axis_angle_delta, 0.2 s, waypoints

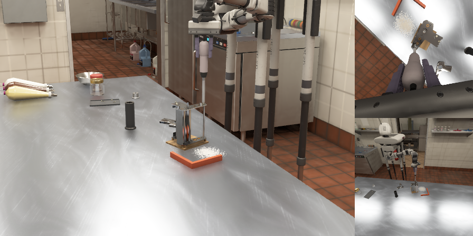R 567 503 340, 4 7 -100, 87 -50 0, 35. Base. Camera 1283 2102 648, -34 -89 -30, -93 36 -1

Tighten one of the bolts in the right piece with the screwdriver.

position: 0.0 0.0 0.1; rotation: 0.68 -0.74 0.02 0.2; gripper: 0.0
base: 0.0 0.0 0.0
